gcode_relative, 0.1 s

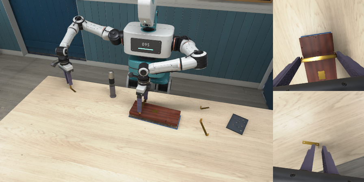R 279 -544 56, 0 1 -100, -50 -86 -1, 22. L 406 43 83, 0 0 -100, -99 10 0, 116. Base. Camera 1334 226 938, -76 -18 -62, -24 97 0

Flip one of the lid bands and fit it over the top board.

T2 G91 G1 X0.2 Y-0.4 Z-1.4 A0.0 B0.0 C0.0 S106.3
